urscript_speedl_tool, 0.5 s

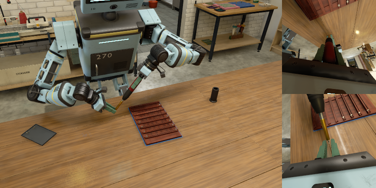R -144 777 971, 69 70 20, 28 0 -96, 15. L -29 640 1004, -59 79 -17, -14 -31 -94, 30. Base. Camera 1604, 1 57 82, 100 -1 0

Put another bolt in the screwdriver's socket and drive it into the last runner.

speedl(in_tool([-0.006, 0.000, -0.025, 0.00, -0.01, -0.01]), a=5) # right
rq_move(221) # right
speedl(in_tool([0.011, -0.007, -0.013, 0.00, 0.00, 0.00]), a=5) # left
rq_move(254) # left
set_base([0.000, 0.000, 0.000])
